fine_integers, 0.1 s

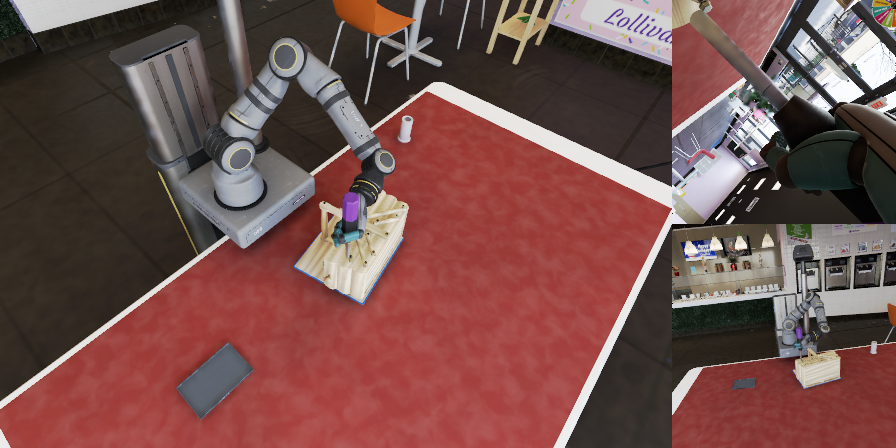R 425 -29 265, -35 -93 -11, 94 -34 -9, 0, tips 31 55 85, 16 28 62, 5 28 61. Base. Camera 761 -390 946, -40 46 -79, 74 67 1
42502,-2902,26536,15306,11705,-14567,0,3089,5480,8538,1638,2847,6158,476,2765,6069,0,0,0

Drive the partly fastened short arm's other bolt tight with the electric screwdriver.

42609,-2770,26604,15354,11739,-14523,0,2790,6123,8191,1814,3647,4256,500,3766,4665,24,-14,0
